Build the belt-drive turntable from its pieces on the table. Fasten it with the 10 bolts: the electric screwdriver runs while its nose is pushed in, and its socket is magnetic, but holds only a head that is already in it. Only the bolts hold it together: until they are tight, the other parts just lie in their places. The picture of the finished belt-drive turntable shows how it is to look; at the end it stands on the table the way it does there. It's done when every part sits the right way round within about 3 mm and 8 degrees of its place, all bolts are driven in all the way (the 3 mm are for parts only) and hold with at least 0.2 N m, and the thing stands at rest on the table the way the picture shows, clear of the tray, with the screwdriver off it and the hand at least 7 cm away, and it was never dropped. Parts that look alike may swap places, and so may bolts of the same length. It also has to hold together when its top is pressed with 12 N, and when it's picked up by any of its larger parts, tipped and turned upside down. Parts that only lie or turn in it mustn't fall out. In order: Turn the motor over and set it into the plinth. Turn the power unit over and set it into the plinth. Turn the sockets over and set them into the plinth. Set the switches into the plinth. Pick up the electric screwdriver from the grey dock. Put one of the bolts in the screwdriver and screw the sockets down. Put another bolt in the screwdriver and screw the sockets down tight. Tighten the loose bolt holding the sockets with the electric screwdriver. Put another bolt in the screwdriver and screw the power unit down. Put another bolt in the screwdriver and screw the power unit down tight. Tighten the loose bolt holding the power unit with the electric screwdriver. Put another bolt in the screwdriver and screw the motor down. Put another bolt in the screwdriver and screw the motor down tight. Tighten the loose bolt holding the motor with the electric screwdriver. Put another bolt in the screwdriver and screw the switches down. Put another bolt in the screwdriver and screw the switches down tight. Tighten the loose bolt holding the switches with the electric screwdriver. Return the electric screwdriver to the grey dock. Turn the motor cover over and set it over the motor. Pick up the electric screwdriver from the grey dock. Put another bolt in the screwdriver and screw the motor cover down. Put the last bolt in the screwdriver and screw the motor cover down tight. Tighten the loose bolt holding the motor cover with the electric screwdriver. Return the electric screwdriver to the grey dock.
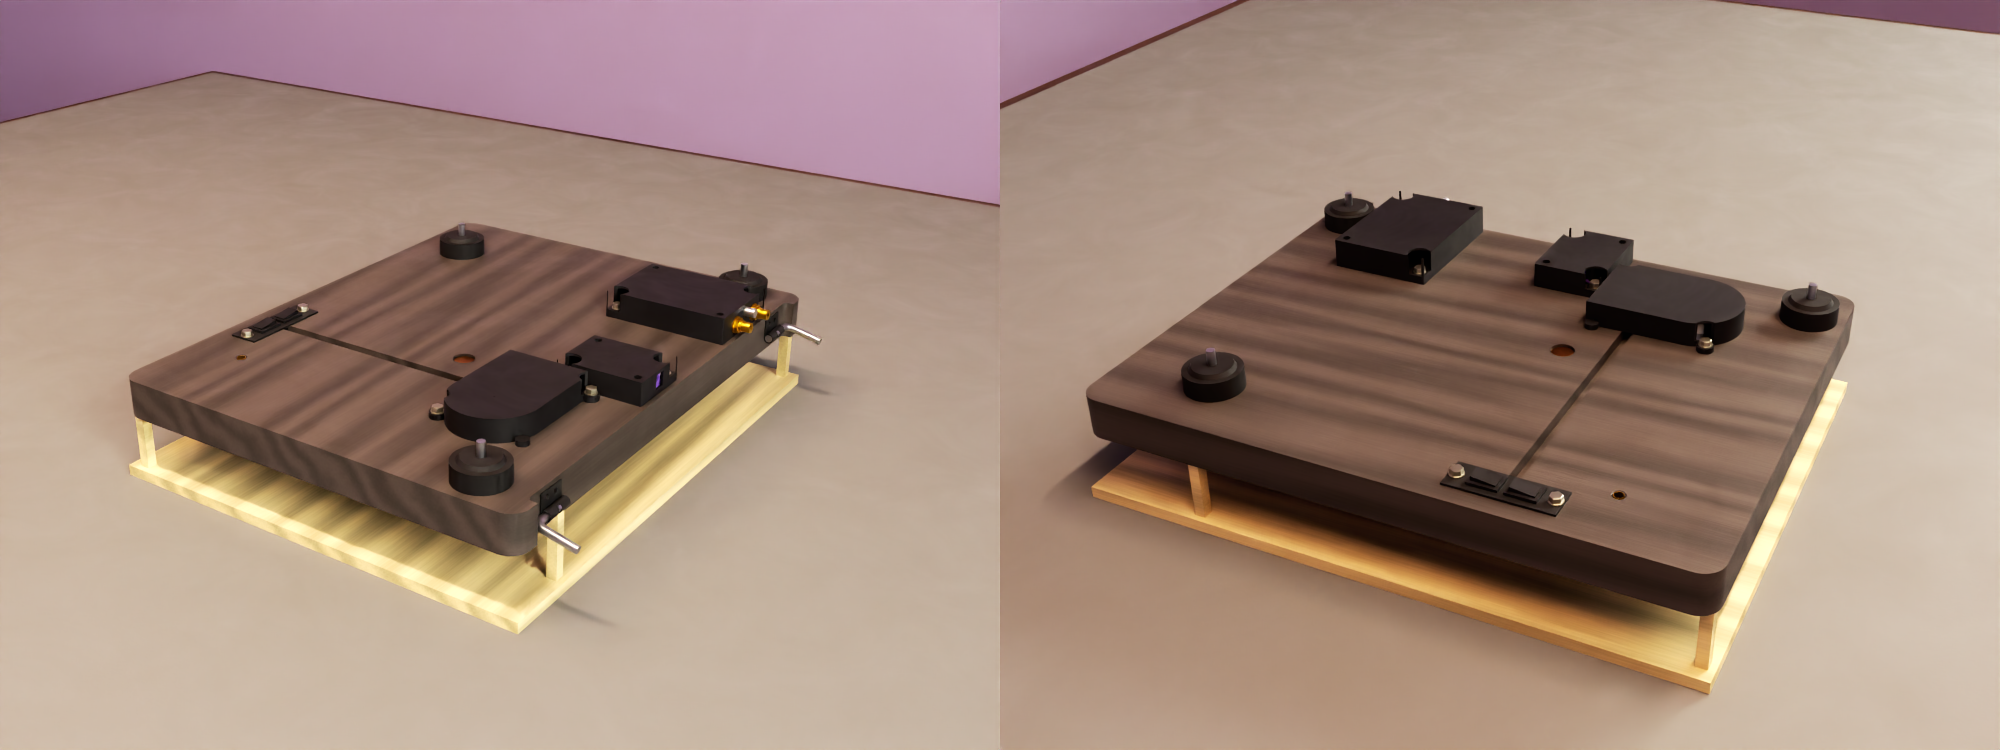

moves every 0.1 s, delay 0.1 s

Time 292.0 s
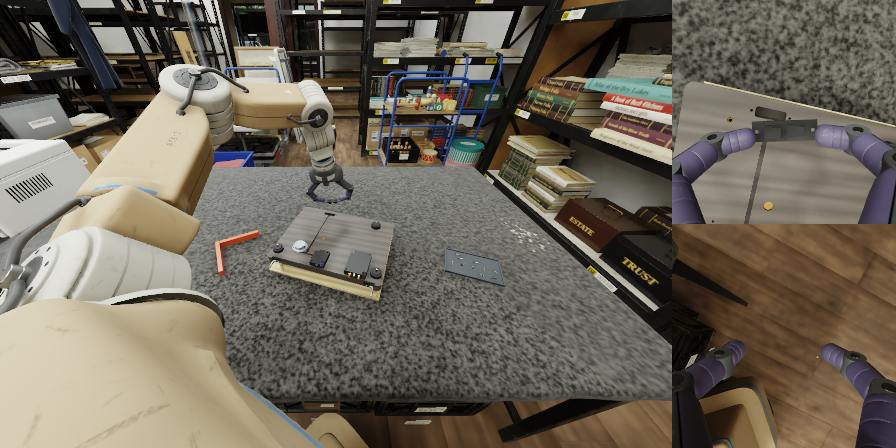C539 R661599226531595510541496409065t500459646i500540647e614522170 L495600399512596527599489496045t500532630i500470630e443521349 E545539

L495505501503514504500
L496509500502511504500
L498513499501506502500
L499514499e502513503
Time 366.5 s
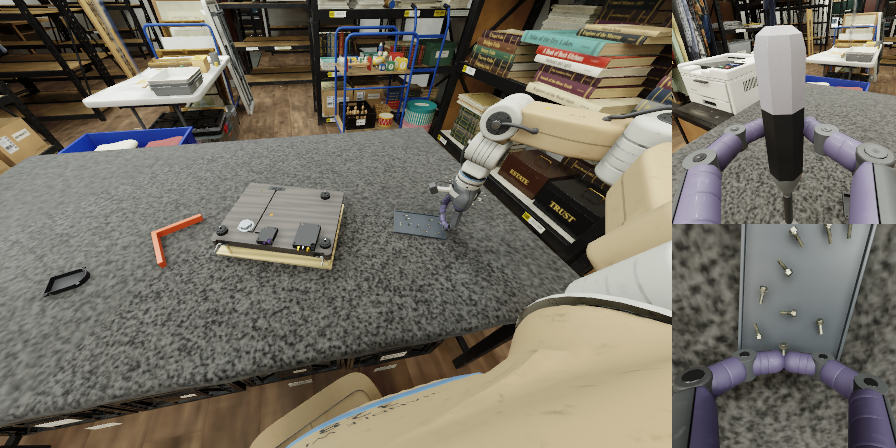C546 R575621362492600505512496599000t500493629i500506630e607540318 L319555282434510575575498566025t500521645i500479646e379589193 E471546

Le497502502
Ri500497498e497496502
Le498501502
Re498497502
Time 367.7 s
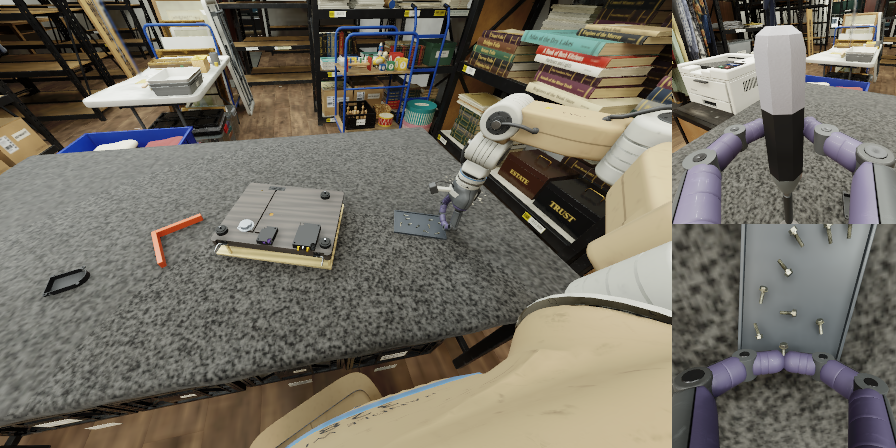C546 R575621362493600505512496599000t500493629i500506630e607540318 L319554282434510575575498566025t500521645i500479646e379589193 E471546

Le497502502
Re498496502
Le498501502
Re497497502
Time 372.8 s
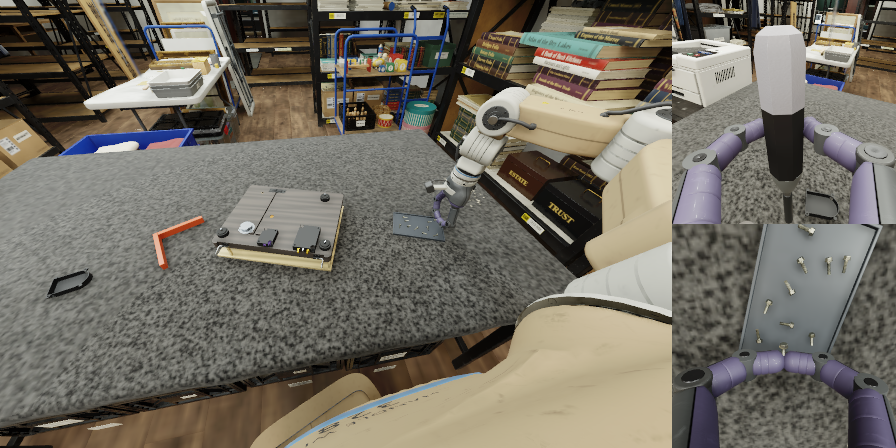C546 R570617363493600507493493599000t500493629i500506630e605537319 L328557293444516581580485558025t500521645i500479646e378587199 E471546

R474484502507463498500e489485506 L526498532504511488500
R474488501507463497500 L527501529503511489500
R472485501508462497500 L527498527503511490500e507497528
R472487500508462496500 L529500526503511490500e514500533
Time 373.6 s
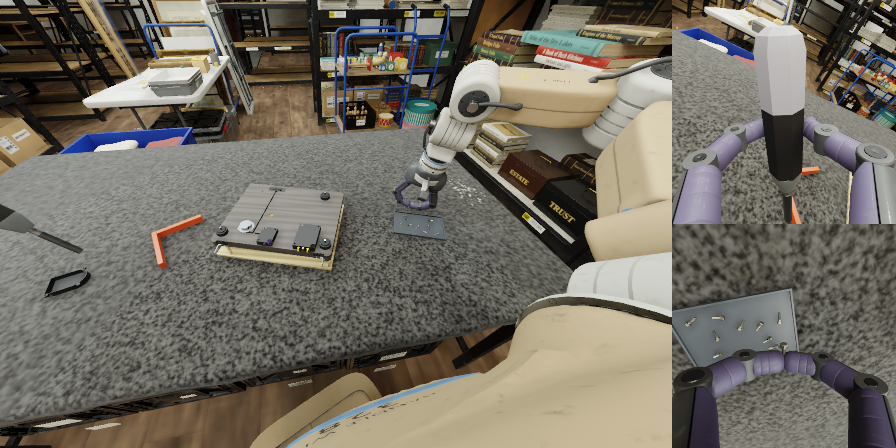C546 R548606365489598519406483531000t500493629i500506630e597527323 L355558321483521596584453526025t500521645i500479646e383585225 E471546

R471488498509463495500 L537501529503514491500
R471489498509463494500 L538500527503514491500
R470489497509464494500 L540501525503515491500
R470489496509465494500e480488506 L540501523503515492500
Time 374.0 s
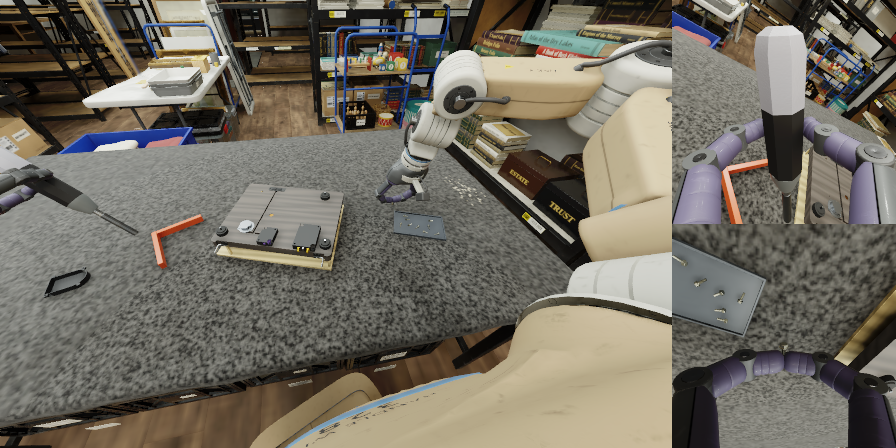C546 R535601366485596525404492474000t500493629i500506630e591524326 L373560334506518598580440506025t500521645i500479646e388584233 E471546

R470489495509464493500 L541501523503515492500e513494520
R471490494509464492500 L542501523503515492500
R472492494510464492500 L542502523502516492500
R471491494511465493500 L540501522502515492500
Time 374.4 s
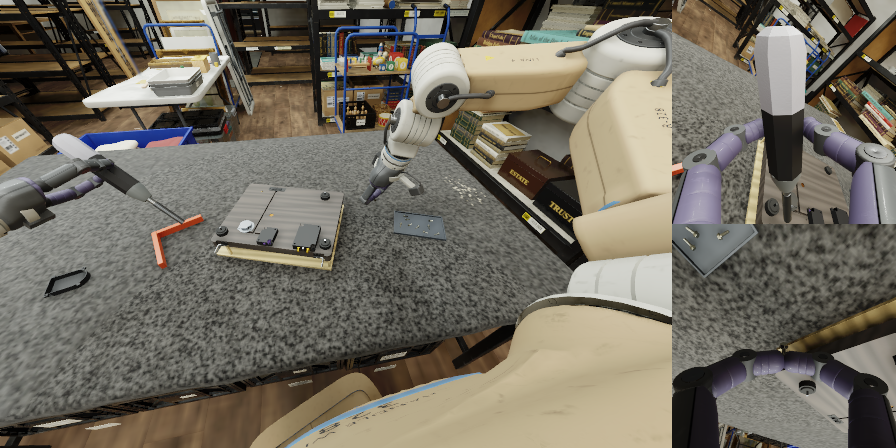C546 R521597366482594529432509427000t500493629i500506630e583519328 L392561344531512594571431485025t500521645i500479646e393582241 E471546

R470492493511465492500e479490503 L536502517502513493500
R469492492511464491500 L531504512502510495500
R469492492512464491500 L521505504
R470494491512465492500 L512506497
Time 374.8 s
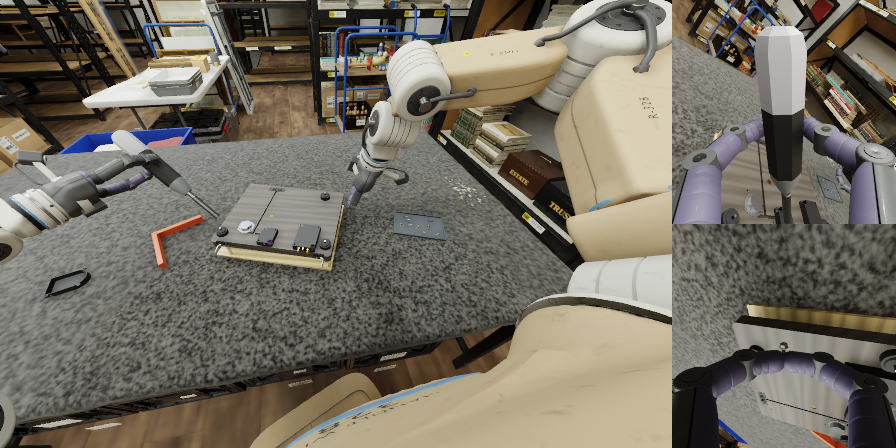C546 R507594364477592533482529406000t500493629i500506630e574515329 L408563351548506587561426472025t500521645i500479646e397577248 E471546

R469494489512465492500 L506503496
R470495489513466491500
R470496489514465491500 L500498498500501499500
R470496488514465491500
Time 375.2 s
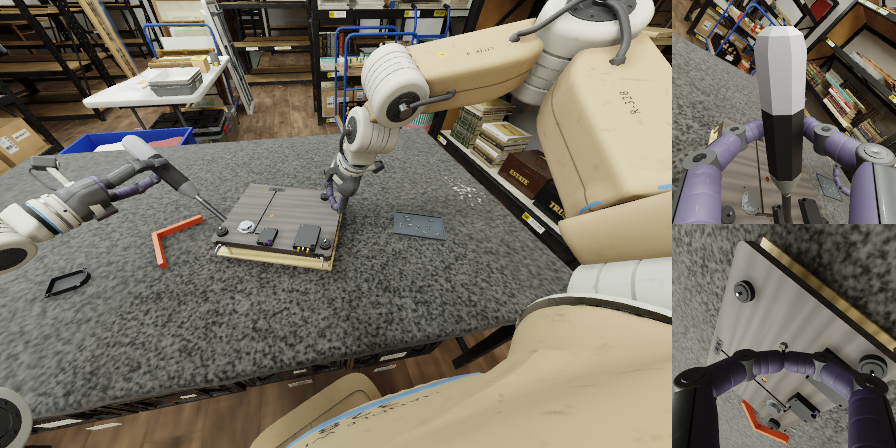C546 R492592360472589537536545418000t500493629i500506630e566513330 L410565351548506587561425472025t500521645i500479646e399580247 E471546

R470496487515465491500
R470497487516465491500
R471498486516465491500
R470499485516466491500
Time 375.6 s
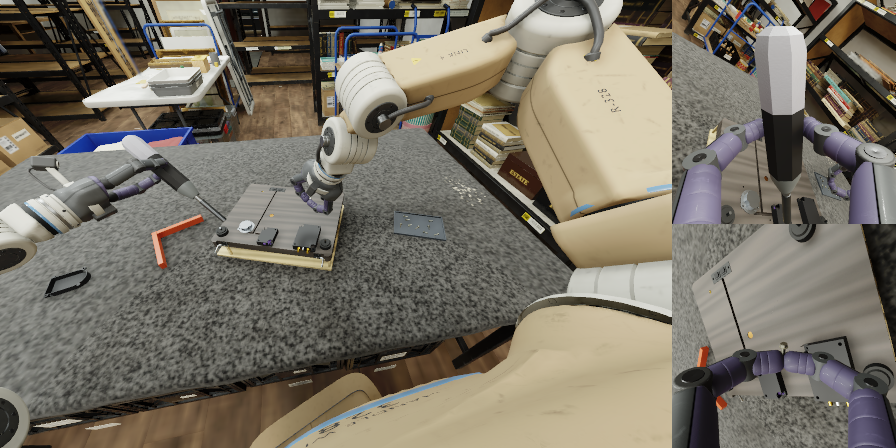C546 R478591355464585539577551461000t500493629i500506630e557512330 L410565351549506587560425472025t500521645i500479646e399580247 E471546

R470499485517466491500e478497496
R472499484518466491500
R472500484518466492500
R472501483518466492500
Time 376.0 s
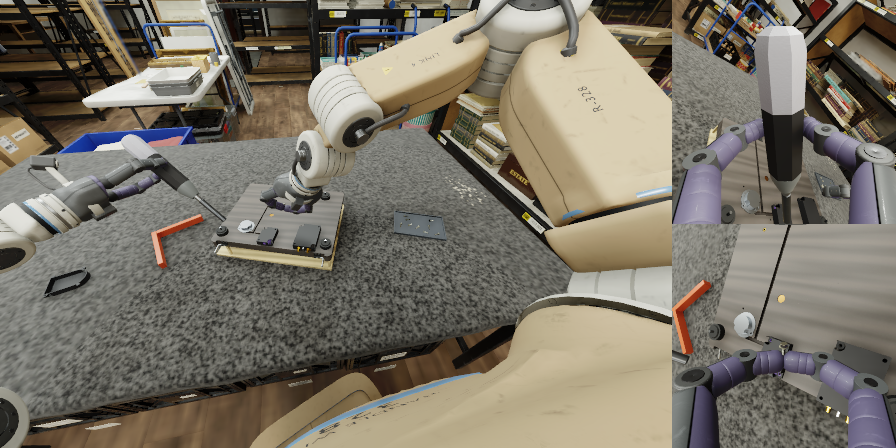C546 R464590348456580540590540518000t500493629i500506630e547510328 L410565351549506587560425472025t500521645i500479646e399580247 E471546

R473502483519467493500
R472502482520467493500
R473501482520468493500e479500493
R473502482520468493500
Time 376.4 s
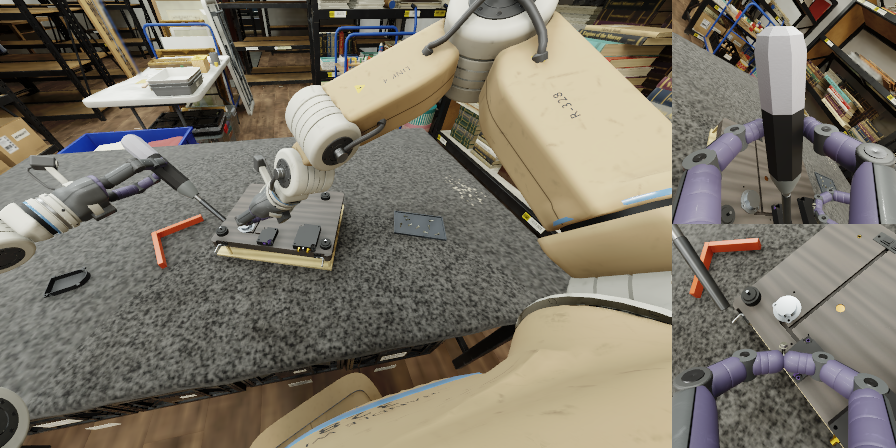C546 R450592340446575537571517569000t500493629i500506630e539511327 L410565351549506587560425472025t500521645i500479646e399579247 E471546

R476504488516475495500i500497499
R478507494511483497500
R483507499505491499500
R490506502
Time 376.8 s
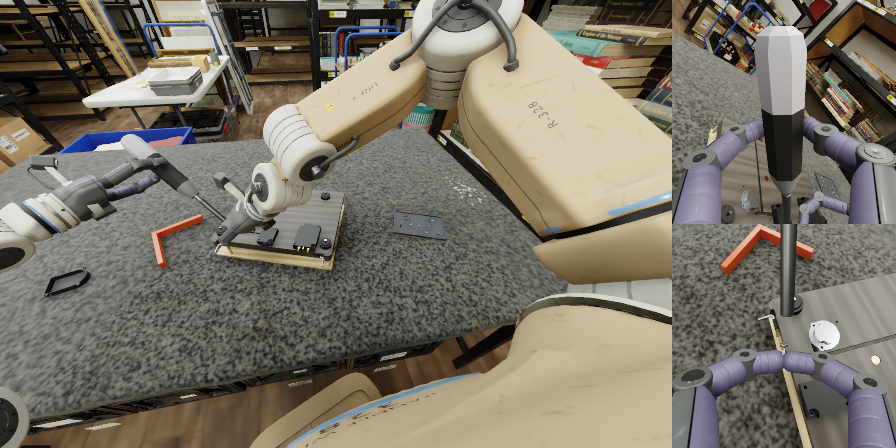C546 R440595336440572534545496589000t500493630i500506630e530512324 L410565351549506587560425472025t500521645i500479646e399579248 E471546

R496502502
hold
R501499499
hold
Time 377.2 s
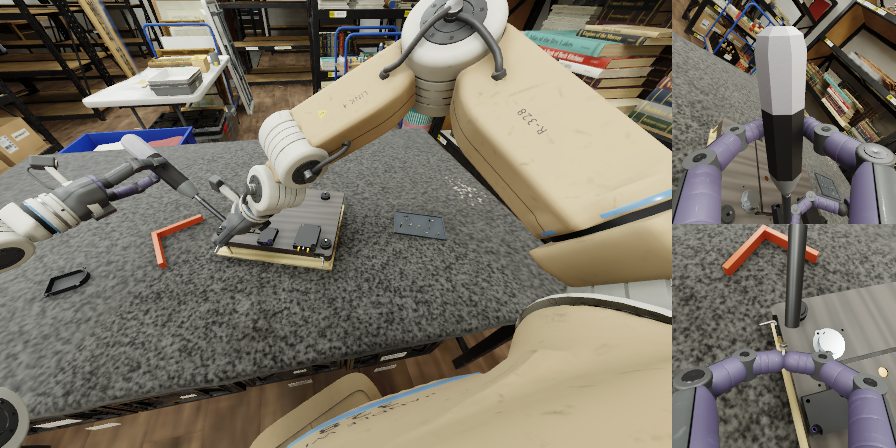C546 R438596337439572533544495590000t500493630i500506630e528514324 L410565351549506587560425472025t500521645i500479646e399579248 E471546

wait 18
Ri500497498
hold
hold
hold
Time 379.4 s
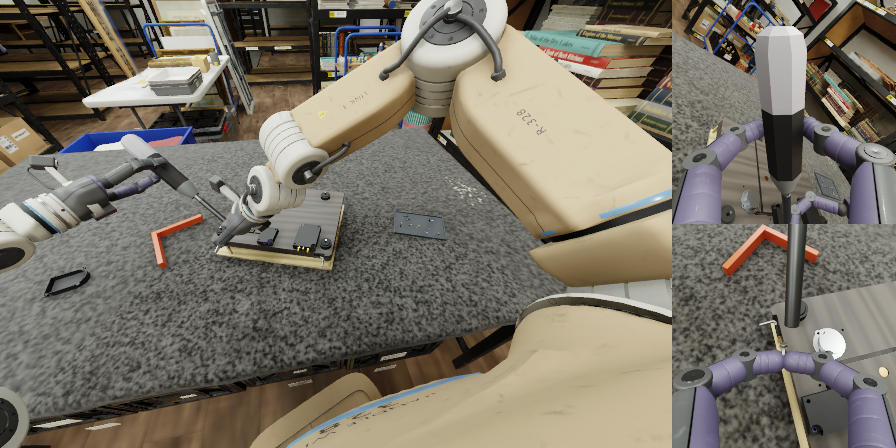C546 R438596337439572533544496590000t500493630i500506630e528514324 L410565351549506587560425472025t500521645i500479646e399579248 E471546

hold
Lt500471487
hold
hold
hold
Lt500471486
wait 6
R501498501
R500498503
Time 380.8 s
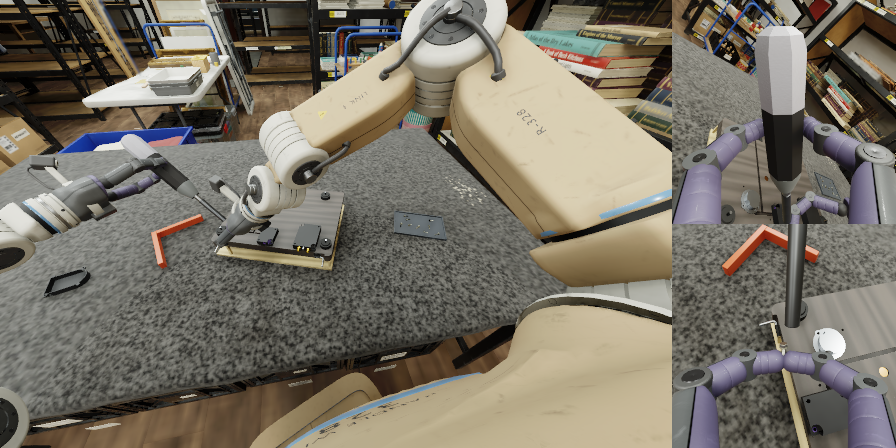C546 R438596337439572533544496590000t500493630i500506630e528514324 L410565351549506587560425472025t500521645i500479646e399579248 E471546

R499497504
R499496503
R499495501
R499495501
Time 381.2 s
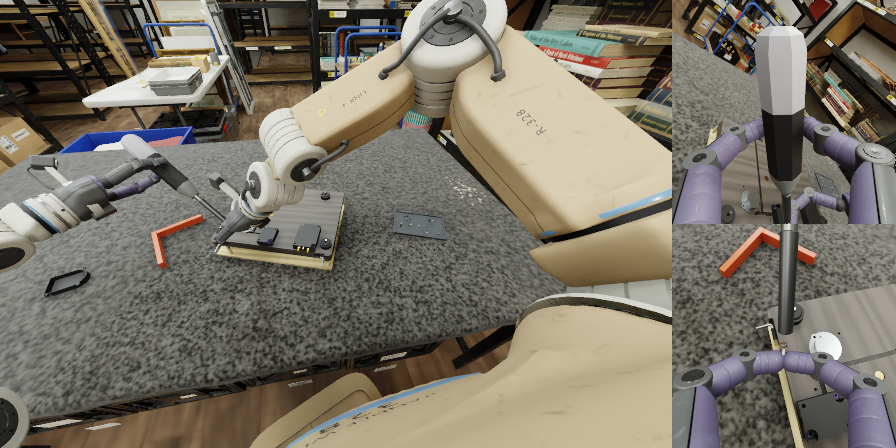C546 R437596338439572533544496590000t500493630i500506630e528514324 L410565351549506587560425472025t500521645i500479646e399579248 E471546

R500496500
R500497500
hold
hold
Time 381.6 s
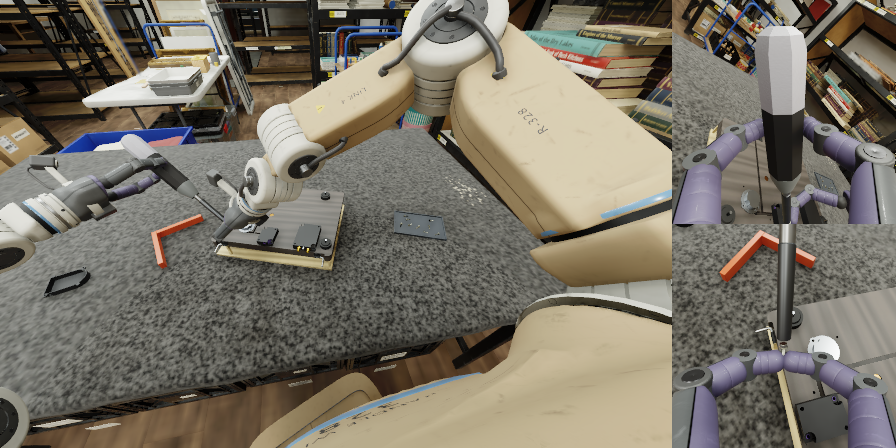C546 R436595339439572533544496590000t500493630i500506630e528514324 L410565351549506587560425472025t500521645i500479646e399579248 E471546

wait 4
Rt500504498i500495497
Rt500506496i500491494
Rt500507495i500489493
hold
hold
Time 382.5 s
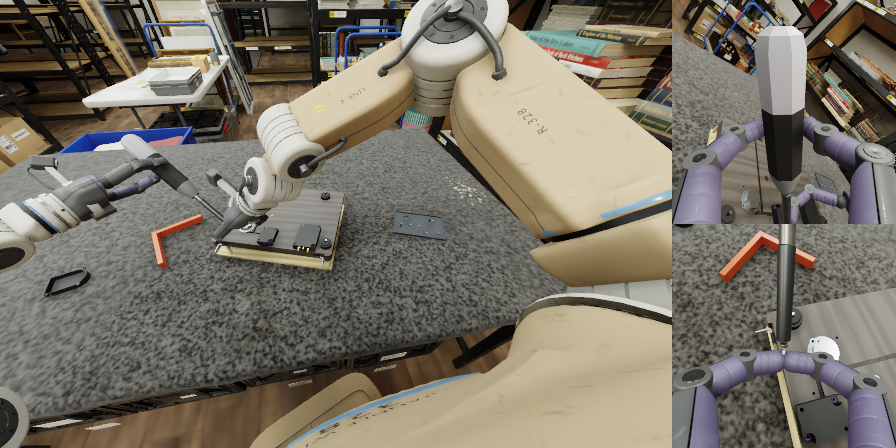C546 R436595339439572533544496590000t500493629i500506630e528514324 L410565351549506587560425472025t500521645i500479646e399579248 E471546

hold
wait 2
R501499499501500500500
R501499499502501499500
R500499499503503499500
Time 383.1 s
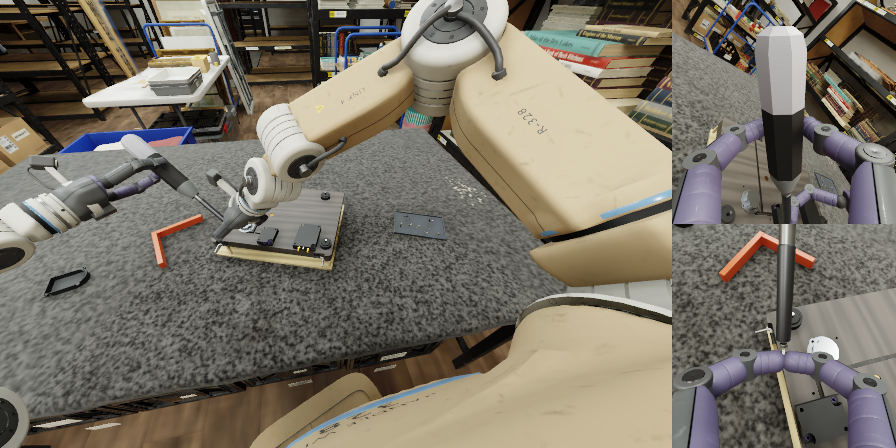C546 R436595339439572534544495590000t500493629i500506630e528514324 L410565351549506587560425472025t500521645i500479646e399579248 E471546

R500498498504505498500
R500498498506506497500
R500498499507507497500
R500498499508508497500
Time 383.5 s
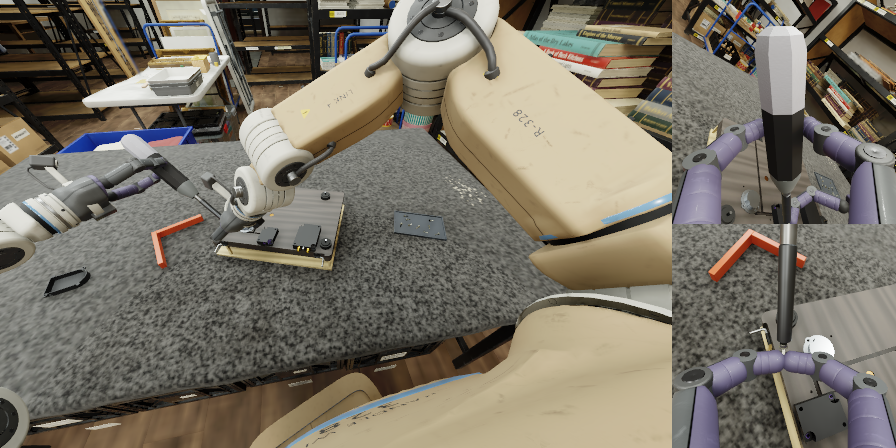C546 R436595339443572540548490587000t500493629i500506630e523512320 L410565351549506587560425472025t500521645i500479646e399579248 E471546

R500497499508508497500
R500497498507508497500
R500498498506507498500
R501499499505505498500
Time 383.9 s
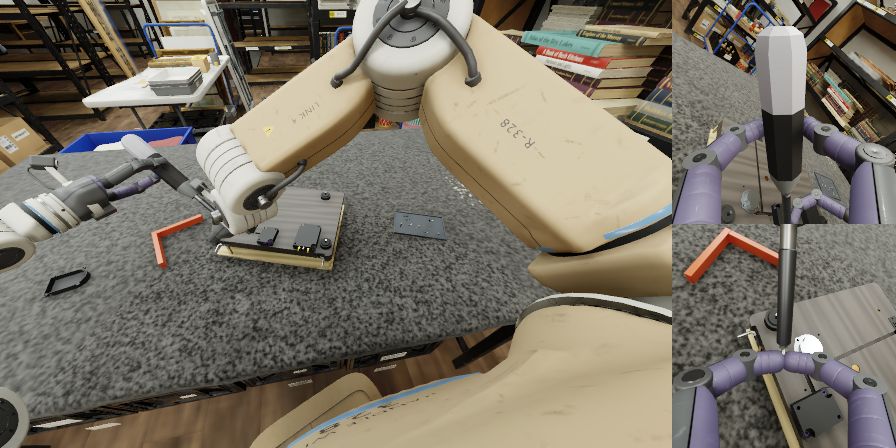C546 R436594340452569554557478579000t500493629i500506630e514512313 L410565351549506587560425472025t500521645i500479646e399579248 E471546

R501499500502502499500e495509500
R502498500499499501500
R502498501497497502500
R502498500496495502500
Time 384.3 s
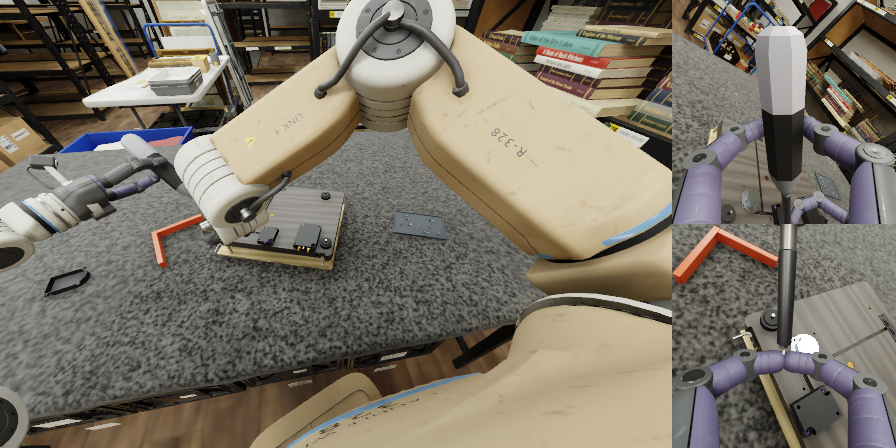C546 R436594340456567560561473575000t500493629i500506630e512514313 L410564351549506587560425472025t500521645i500479646e399579248 E471546

R501498499496495502500
R501498499495495502500
R501498500495495502500
R502498500495495502500
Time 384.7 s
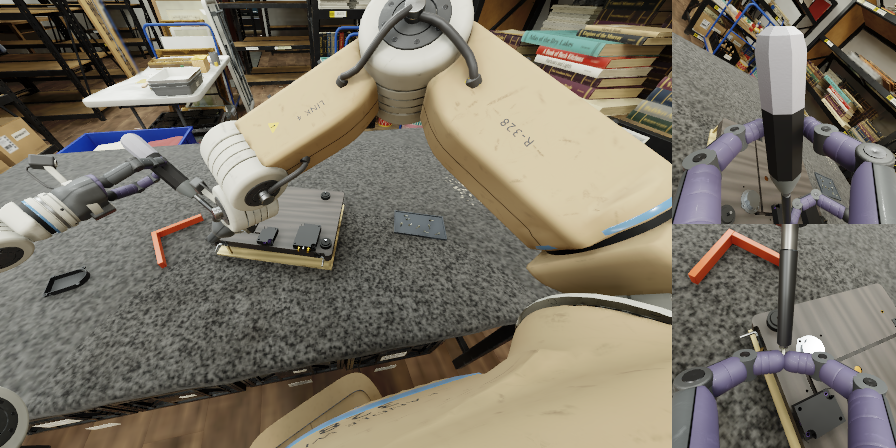C546 R435594339451569553556479580000t500493629i500506630e517513317 L410564351549506587560425472025t500521645i500479646e399579248 E471546

R502499500495495502500
R501499500495495502500
R501498500495495502500
R501498500495495503500
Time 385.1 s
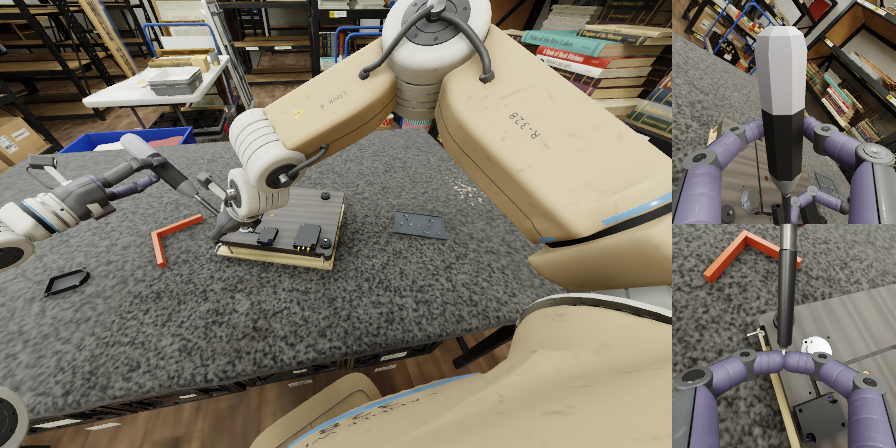C546 R435594339445572542550488586000t500493629i500506630e523514321 L410564351549506587560425472025t500521645i500479646e399579248 E471546

R501498499495495503500
R502498500495495502500
R502498500495494502500
R501498500495495502500
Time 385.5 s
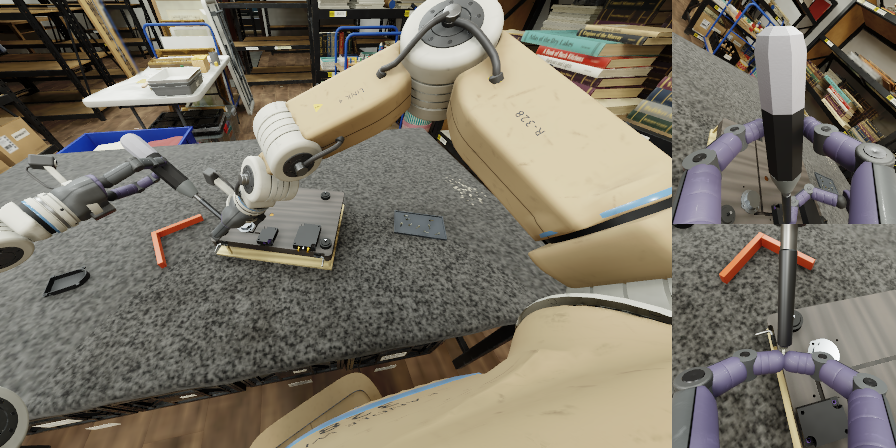C546 R435594339440572534544495590000t500493629i500506630e529515325 L410564351549506587560425472025t500521645i500479646e399579248 E471546

R501498500495495502500
R501498500495495503500
R501499499495495502500
R501499499495495502500
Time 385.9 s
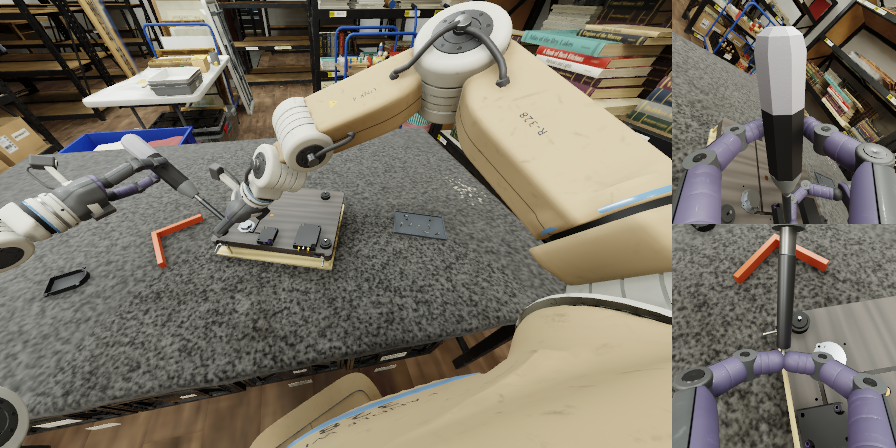C546 R435594339434572522536504593000t500493629i500506630e534518328 L410564350549506587560425472025t500521645i500479646e399579248 E471546

R501499499495495502500
R502499500495495502500
R502499500496496502500
R502499499497497502500
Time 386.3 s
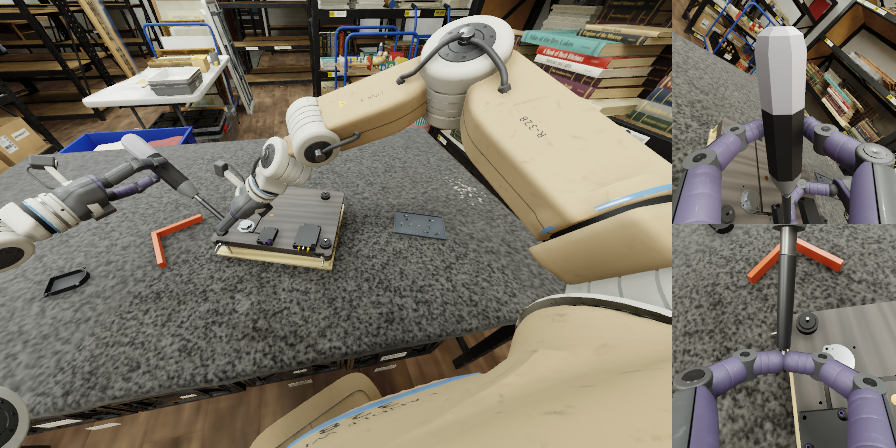C546 R435593339431572512529512595000t500493629i500506630e537520330 L410564350549506587560425472025t500521645i500479646e399579248 E471546

hold
R501498499500499500500
hold
hold
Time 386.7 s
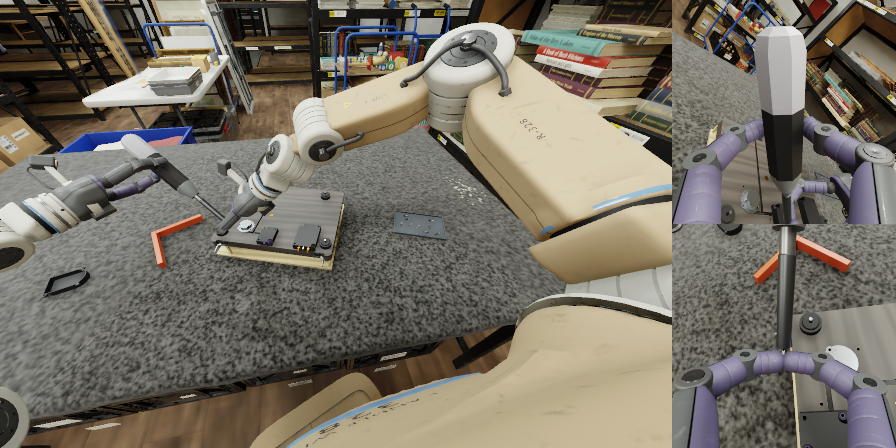C546 R435593338430571508526515595000t500493629i500506630e538521331 L410564350549506587560425472025t500521645i500479646e399579247 E471546

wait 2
R501500499t500504498i500494497
Rt500499500i500499500
R501499499t500498500i500502500
Rt500496500i500504500
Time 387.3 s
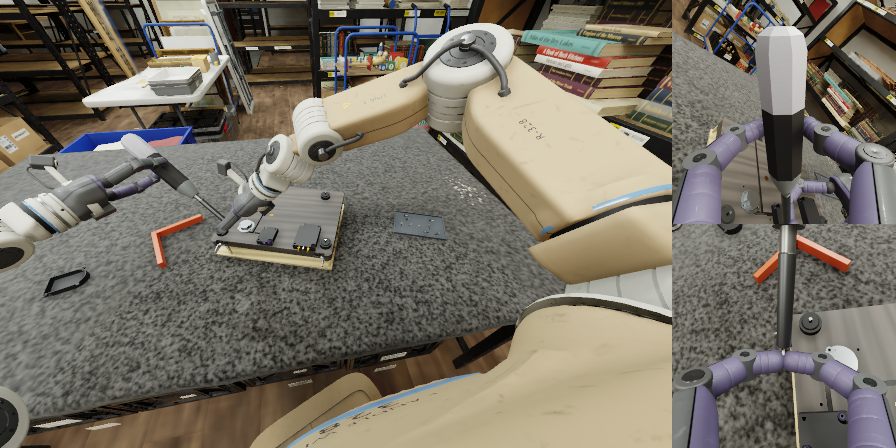C546 R435594339430571508526515595000t500492630i500506631e538521331 L410564351549506587560425472025t500521645i500479646e399579247 E471546

Rt500497500
Ri500503500
R502499499i500502500
R502500499
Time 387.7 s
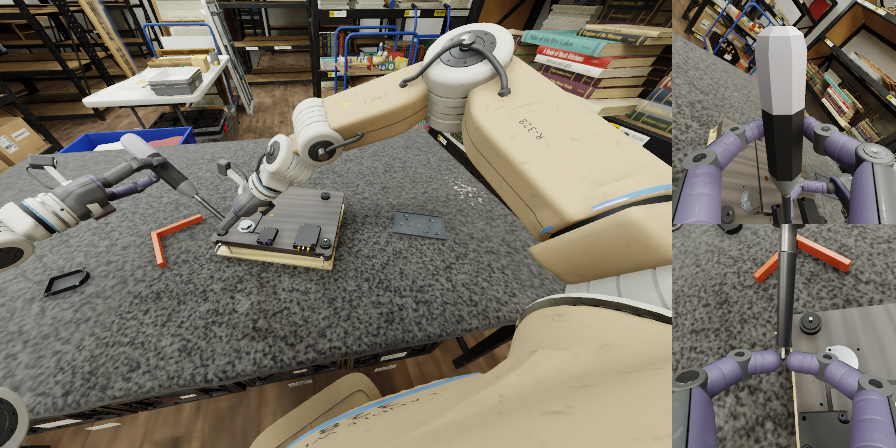C546 R435594339430571508526515595004t500489630i500510630e538521331 L410564351549506587560425472025t500521645i500479646e399579247 E471546

R503501498
R504501498
R504502497
R504503496
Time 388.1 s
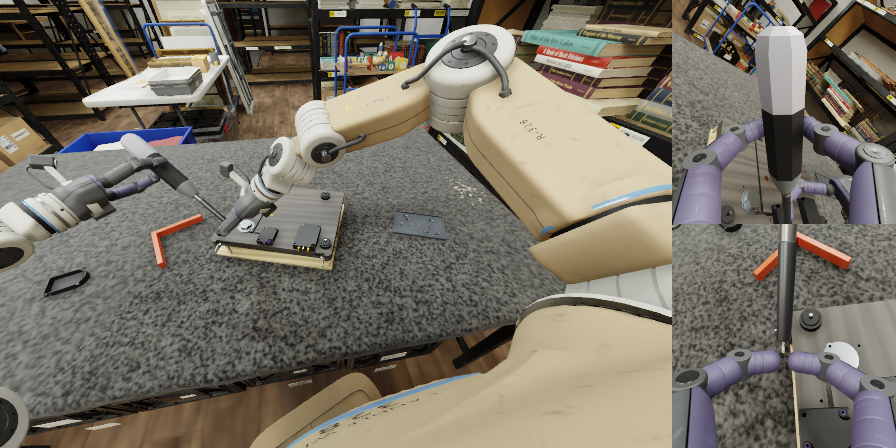C546 R436595338430571508526515595005t500489630i500511630e539522331 L410564350549506587560425472025t500521645i500479646e399579247 E471546

R505503496
R504502496
R503502496
hold
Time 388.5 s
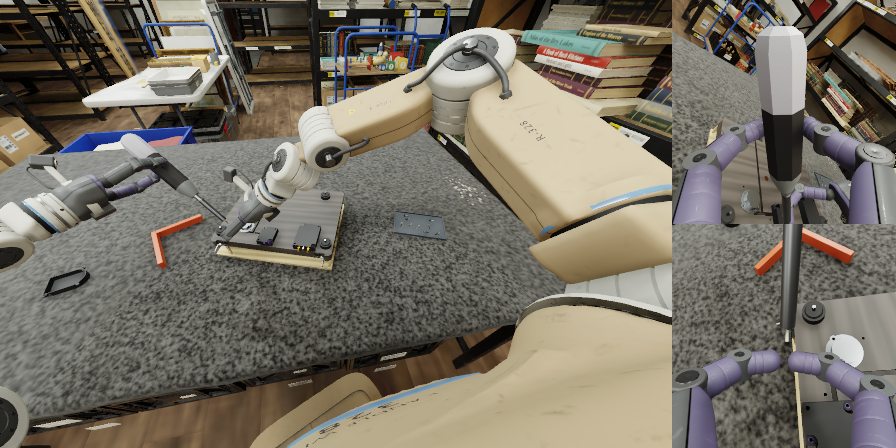C546 R438596337430571508526515595005t500489630i500511630e540523331 L410564350549506587560425472025t500521645i500479646e399579247 E471546

hold
R501498499
hold
hold
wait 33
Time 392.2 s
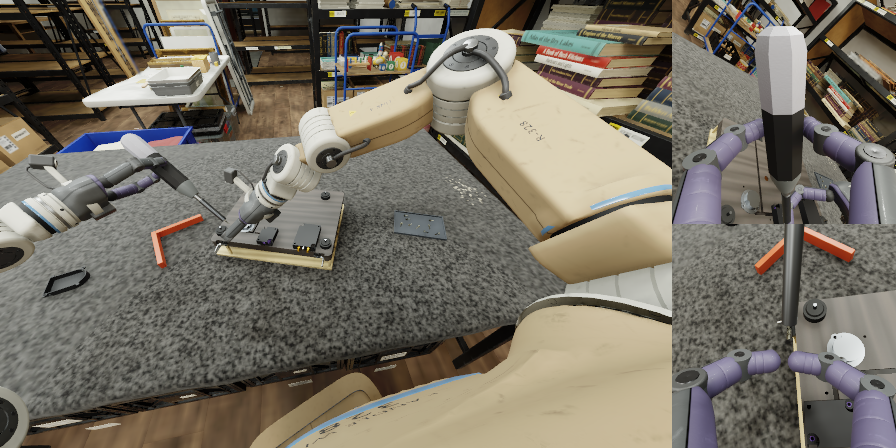C546 R438597337430571508526515595005t500489630i500511630e540523332 L410564351549506587560425472025t500521645i500479646e399579247 E471546

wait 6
R505499500499504500500
R512499501498510500500
R522498503496517501500 L504498498500499502500
R531499505495526500500 L509497498501499504500
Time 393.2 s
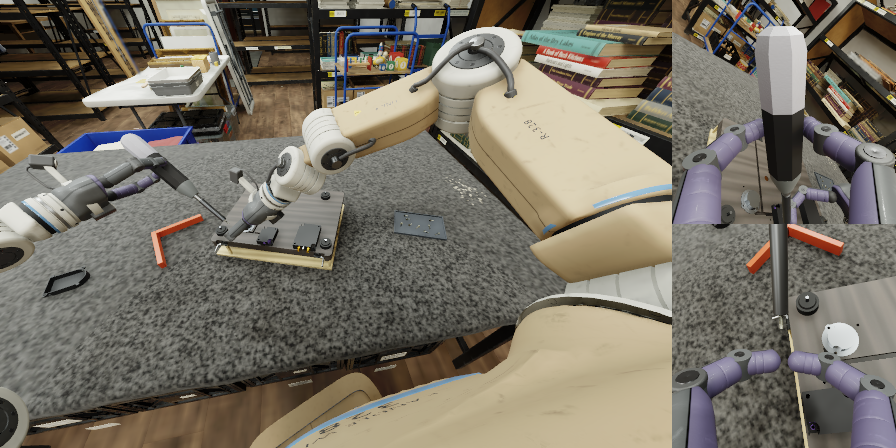C546 R441597337431571513535517592005t500489630i500511630e542522332 L410564350549506587560425472025t500521645i500479646e399579247 E471546

R539500507493533500500 L516496499501499507500
R543500507492538500500 L521495499501498511500
R546500507492540501500 L527495499502497514500
R546499509493541502500e488484492 L532495499503497516500
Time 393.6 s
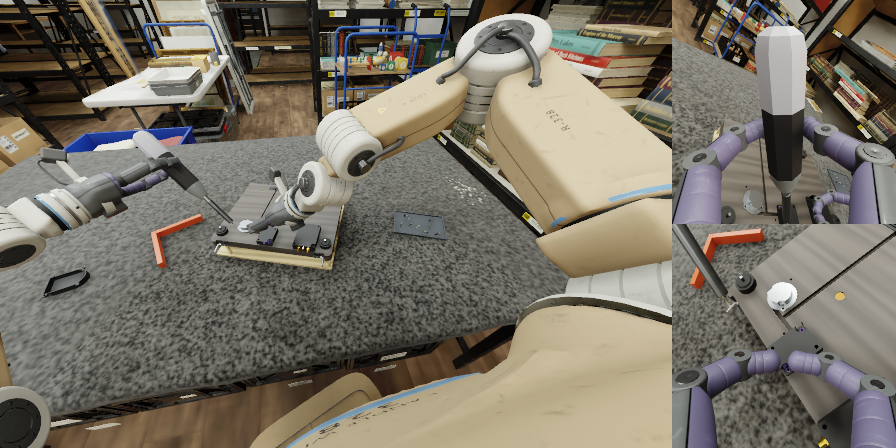C546 R458597342443573537575527561005t500489630i500511630e547519332 L417564350545511589571435473025t500521645i500479646e403582248 E471546

R546499510493542503500 L536494499503497517500
R546499510493542504500 L538494497503498517500
R545499509494542505500e477487489 L539493494504499515500
R544499509495542505500e474481484 L541492493505500514500
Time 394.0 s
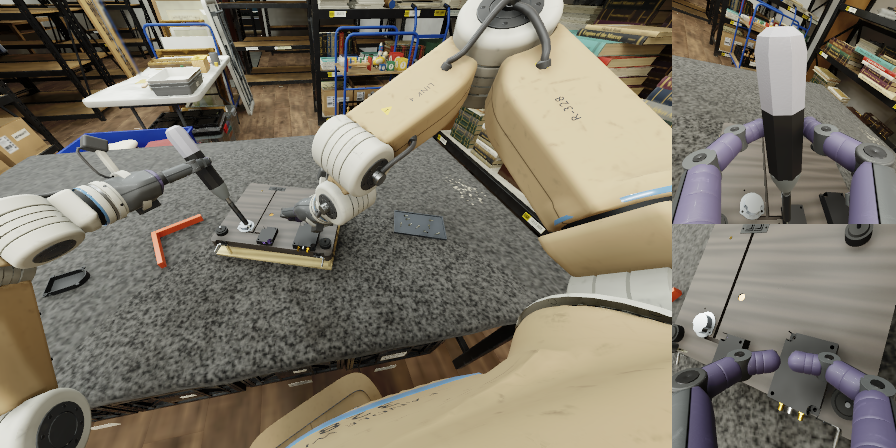C546 R479597348467576556593537504005t500489630i500511630e543513329 L432563350538518591586456473025t500521645i500479646e411587248 E471546

R544499510497542505500e475478480 L544493491506501513500
R545499511498541506500e481483483 L546494490506501513500
R545499511499542507500e486487486 L546493488506502511500
R545499511500542507500 L547494485506503509500
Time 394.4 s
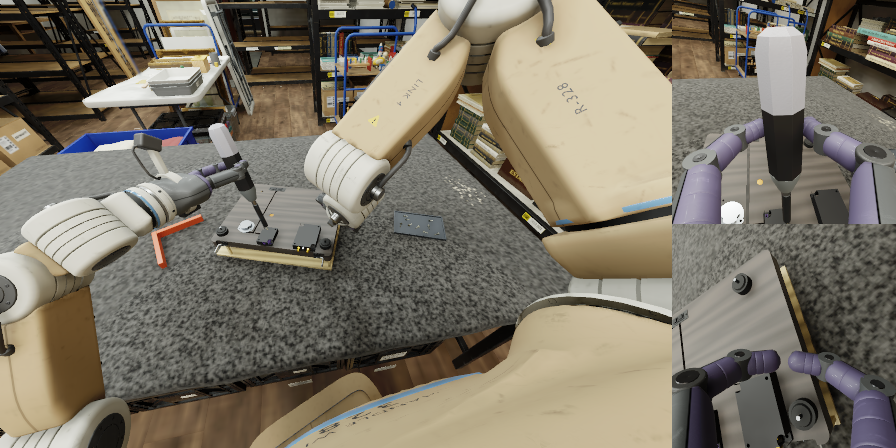C546 R498598353493577563577544454005t500489630i500511630e535505323 L449561347535517592592475470025t500521645i500479646e420592248 E471546

R543500511498544506500 L546496482506504508500e511509494
R540501511496545506500 L545496481505505506500e504506494
R536504510493546506500e506503505 L544497480505506505500e504505495
R534506511491547505500 L543497480505506505500e500502497
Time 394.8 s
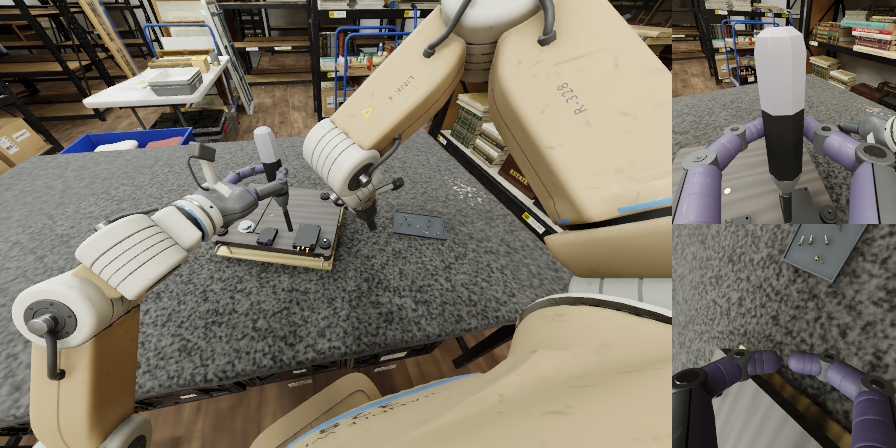C546 R520599358528581551520547414005t500489630i500511630e535504322 L471560339539514591592490462025t500521645i500479646e426595245 E471546

R532506512491547506500 L534501484504505504500
R533507512493547508500 L519509491e499506493
R534507511495547510500 L508511496
R532506511496546510500e522517513 L502508498
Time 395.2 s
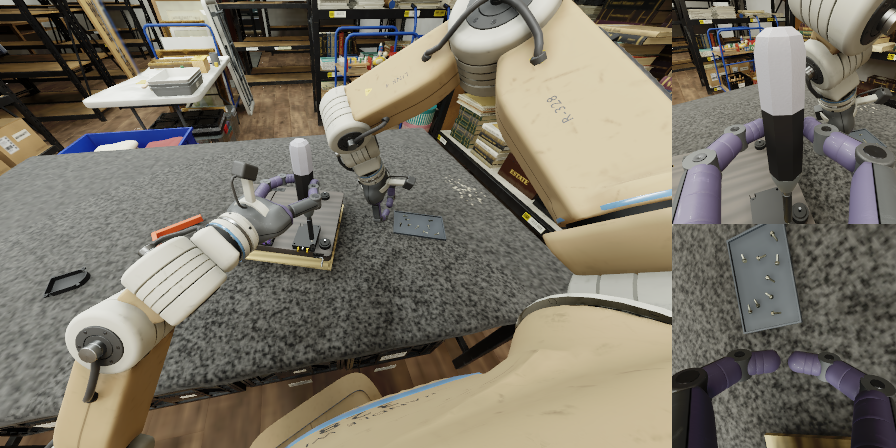C546 R536603362542590513452535420005t500489630i500511630e542509327 L484563333543512589590496457025t500521645i500480646e427598242 E471546

R533507511498546511500 L500505498
R534507510500547511500
R535507509502546511500
R535506509504547511500
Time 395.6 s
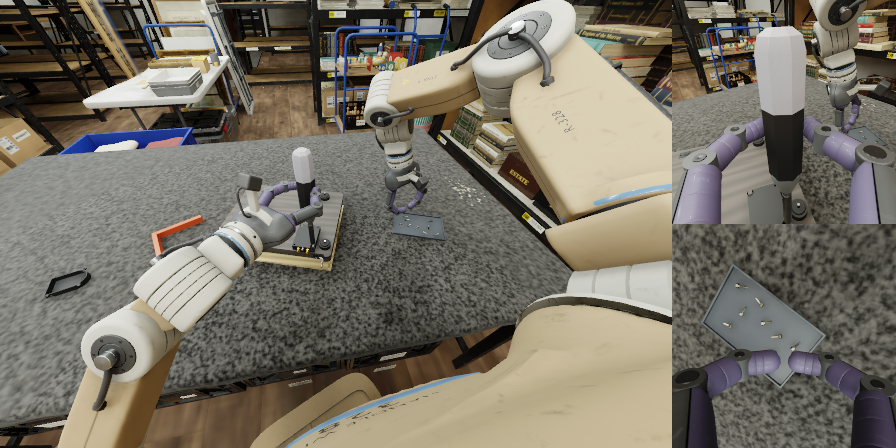C546 R551608365525596486406520472005t500489630i500511630e555517332 L484566333543512589590496457025t500521645i500480646e426600240 E471546

R535506508506546509500
R534506508508546508500
R533507508509545507500
R532508507510544506500
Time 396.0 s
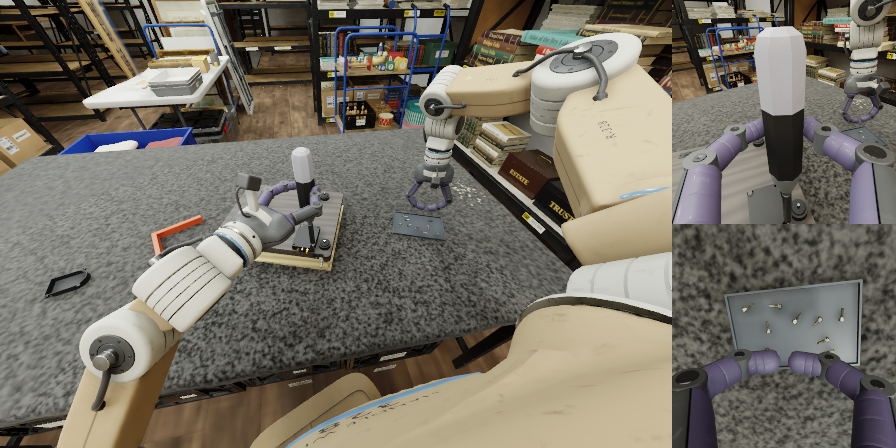C546 R565612368500599486410506542005t500489630i500511630e577524331 L483565333543512589590496457025t500521645i500480646e426600240 E471546

R524512504508533504500
R512516501504517502500
R503515500
R500511499501501500500
